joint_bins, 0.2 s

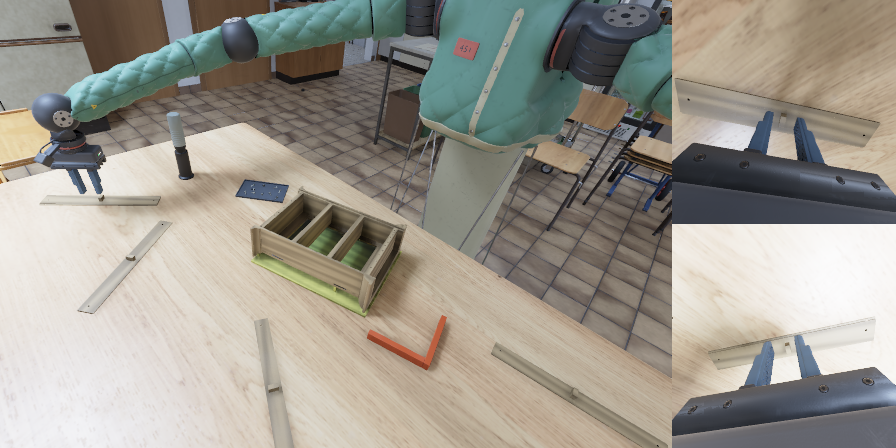R joints 72 43 -84 45 -95 77 -49, 972 -594 62, -1 0 -100, 78 -62 0, 30. L joints 63 67 -81 73 85 -71 -40, 777 712 35, 1 0 -100, 72 70 0, 30. Torso joints 728. Base. Camera 1088 380 621, -59 -50 -63, -70 71 9

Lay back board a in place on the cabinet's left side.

128 128 128 128 128 128 128 70 126 126 128 126 127 130 129 70 128 128 128 128
